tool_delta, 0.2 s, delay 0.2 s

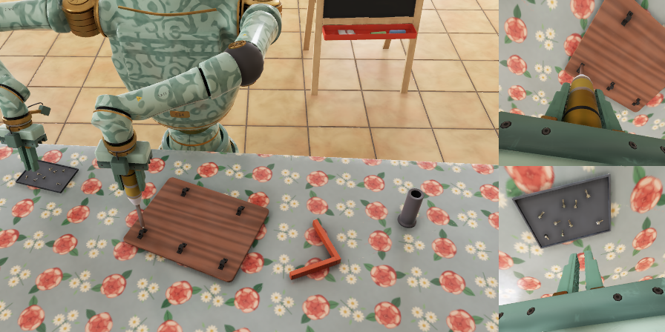R -605 931 934, 3 96 -27, 96 -10 -26, 10. L -282 827 765, 0 100 0, 100 0 -8, 37. Base. Camera 1012, -1 71 71, 100 1 0

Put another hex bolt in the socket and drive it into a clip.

R516445533507492486500 L500500499500500500490 B500500500
